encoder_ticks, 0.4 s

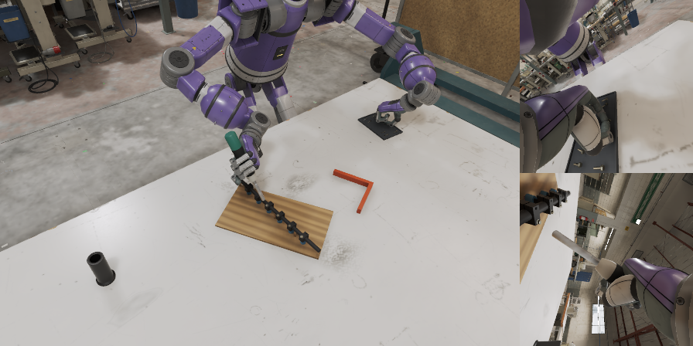R joints 100 72 -101 109 -21 -89 52, 532 -509 927, 17 -96 -22, 93 8 37, 0, tips 35 64 103, 20 37 69, 6 36 68, -9 34 62. L joints 86 41 -68 77 96 -106 -126, 438 228 758, -2 0 -100, 94 33 -2, 0, tips 18 -40 105, 19 -54 106, 7 -44 66, -10 -42 58. Torso joints 369. Base. Camera 1149 -800 1596, -61 39 -69, 53 85 1
3180,2870,902,3288,1806,1035,2643,0,35,64,103,20,37,69,6,36,68,-9,34,62,3032,2520,1277,2924,3146,838,618,0,18,-40,105,19,-54,106,7,-44,66,-10,-42,58,369,0,0,2048

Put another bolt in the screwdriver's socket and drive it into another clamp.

3182,2871,904,3291,1810,1037,2642,0,34,64,102,21,46,57,6,43,59,-10,44,54,3032,2522,1279,2928,3147,838,620,0,18,-42,104,19,-51,105,7,-44,66,-10,-41,59,369,0,0,2048
